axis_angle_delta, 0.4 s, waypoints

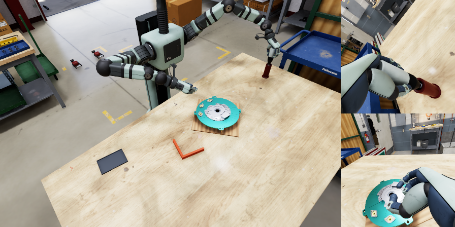R 466 -126 223, 5 83 -55, 100 -6 -1, 8, tips 15 25 90, 15 54 91, 6 36 62, -9 34 55. L 550 524 174, 3 -4 -100, -100 -2 -3, 27, tips 13 -20 104, 20 -59 105, 6 -59 105, -9 -36 47. Base. Camera 1125 -783 983, -56 41 -72, 64 76 -7

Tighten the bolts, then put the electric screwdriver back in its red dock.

right position: 0.0 0.0 0.0; gripper: 0.8; thumb: 0.1 0.0 0.0; index: 0.0 0.0 0.0; middle: 0.0 0.0 0.0; ring: 0.0 0.0 0.0
left position: 0.0 0.1 -0.1; rotation: -0.20 -0.89 0.40 0.1; gripper: 1.2; thumb: 0.3 -2.8 -1.0; index: -0.2 1.3 -0.4; middle: -0.1 1.5 -0.6; ring: 0.0 0.1 0.0
base: 0.0 0.0 0.0
